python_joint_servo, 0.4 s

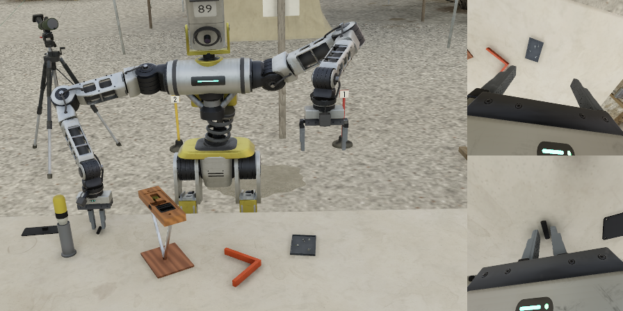R joints 66 74 -110 103 -110 51 34, 322 -387 26, 0 0 -100, 6 -100 0, 22. L joints -28 122 23 105 116 -75 25, 405 366 333, 0 0 -100, 1 100 0, 110. Torso joints 476. Base. Camera 1914 204 922, -92 -7 -38, -5 100 -4
right.servo_j([1.153, 1.298, -1.919, 1.803, -1.920, 0.884, 0.592])
right.gripper.move(0.022)
left.servo_j([-0.488, 2.134, 0.398, 1.824, 2.024, -1.310, 0.430])
left.gripper.move(0.110)
torso.move(0.476)
base.move(0.000, 0.000, 0.000)

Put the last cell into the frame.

right.servo_j([1.129, 1.275, -1.924, 1.770, -1.925, 0.854, 0.594])
